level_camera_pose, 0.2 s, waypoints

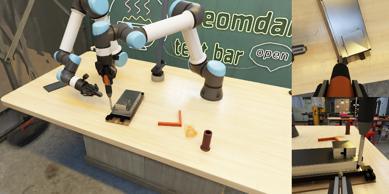R -288 710 1140, 88 23 -42, -43 0 -90, 2. L -205 560 1039, 2 100 1, 82 -1 -58, 35. Camera 811, 0 54 84, 100 0 0
R428678535588523458457500410002 L449640510502600501582499442035

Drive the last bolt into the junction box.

R428677535588524459458499409000 L449634510502600501582499442025
